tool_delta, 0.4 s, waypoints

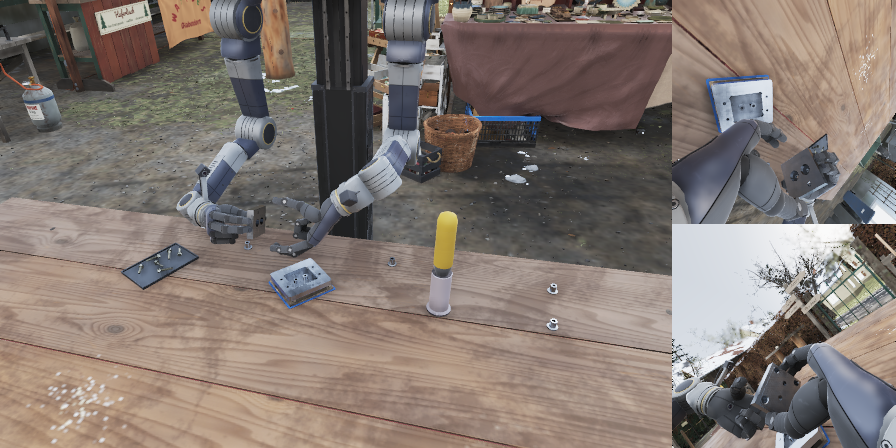R -198 527 852, 96 0 -26, -25 -34 -91, 57, tips 14 12 124, 23 83 125, 6 84 125, -10 43 56, -22 42 51. L -142 527 836, -97 1 26, 8 -94 33, 84, tips 15 3 124, 24 -96 125, 6 -96 125, -10 -40 66, -21 -39 60. Base. Camera 662, -2 54 84, 100 4 0

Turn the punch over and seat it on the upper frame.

R502500502500500500486t506538491i499480498m500481496r500500500l501499500 L500500500501500501500t500500500i500501500m500501500r500500500l501500499 B500499500
